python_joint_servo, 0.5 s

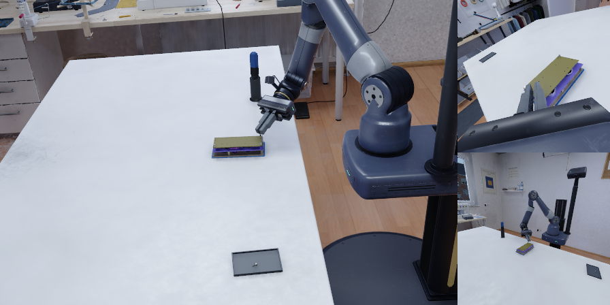R joints 51 51 107 70 73 -157, 415 -118 64, 57 72 -39, 77 -63 -3, 6. Torso joints 430. Base. Camera 447 1427 900, 4 -86 -51, -100 0 -8
arm.servo_j([0.887, 0.898, 1.875, 1.225, 1.270, -2.733])
arm.gripper.move(0.006)
torso.move(0.430)
base.move(0.000, 0.000, 0.000)

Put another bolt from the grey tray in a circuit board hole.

arm.servo_j([0.891, 0.908, 1.872, 1.222, 1.268, -2.741])
arm.gripper.move(0.000)
